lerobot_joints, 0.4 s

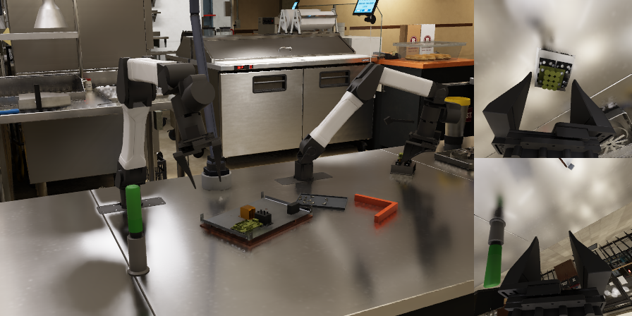R joints 10 17 73 63 89 29, 470 -204 944, 45 9 -89, 27 93 23, 56. L joints -70 41 66 82 95 -30, 153 661 818, -12 -11 -99, -64 77 0, 74. Camera 1538 -589 1307, -89 38 -26, 40 92 -2
{"right_j1.pos": 10.0, "right_j2.pos": 17.1, "right_j3.pos": 72.7, "right_j4.pos": 62.9, "right_j5.pos": 89.3, "right_j6.pos": 29.2, "right_grip.pos": 75, "left_j1.pos": -70.1, "left_j2.pos": 40.6, "left_j3.pos": 66.1, "left_j4.pos": 81.6, "left_j5.pos": 94.6, "left_j6.pos": -30.0, "left_grip.pos": 99}

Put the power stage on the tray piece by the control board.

{"right_j1.pos": -0.5, "right_j2.pos": 9.3, "right_j3.pos": 79.5, "right_j4.pos": 58.3, "right_j5.pos": 89.3, "right_j6.pos": 14.6, "right_grip.pos": 75, "left_j1.pos": -70.1, "left_j2.pos": 40.6, "left_j3.pos": 66.1, "left_j4.pos": 81.6, "left_j5.pos": 94.6, "left_j6.pos": -30.0, "left_grip.pos": 99}
